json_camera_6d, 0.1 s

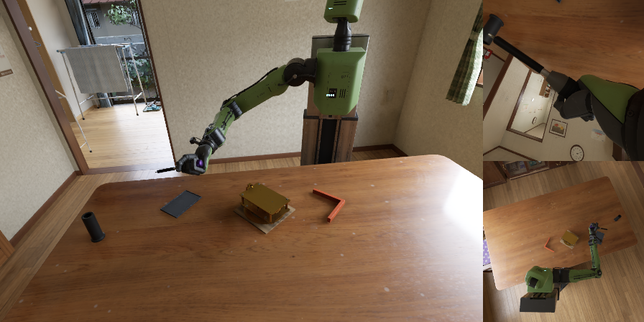R -199 10 816, -48 -1 -88, 11 99 -7, 0, tips 35 64 103, 20 37 68, 5 36 68, -9 33 62. Base. Camera 1440, -6 -86 -51
{"arm": {"position": [-0.199, 0.010, 0.816], "rotation": [-0.871, 0.129, 0.474, 0.108, 0.992, -0.072], "gripper": 0.000, "thumb": [0.035, 0.064, 0.103], "index": [0.020, 0.037, 0.068], "middle": [0.005, 0.036, 0.068], "ring": [-0.009, 0.033, 0.062]}, "base": [0.000, 0.000, 0.000]}

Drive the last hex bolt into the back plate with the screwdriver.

{"arm": {"position": [-0.199, -0.003, 0.809], "rotation": [-0.872, 0.128, 0.473, 0.110, 0.992, -0.065], "gripper": 0.000, "thumb": [0.034, 0.066, 0.102], "index": [0.021, 0.046, 0.056], "middle": [0.005, 0.047, 0.059], "ring": [-0.010, 0.044, 0.053]}, "base": [0.000, 0.000, 0.000]}
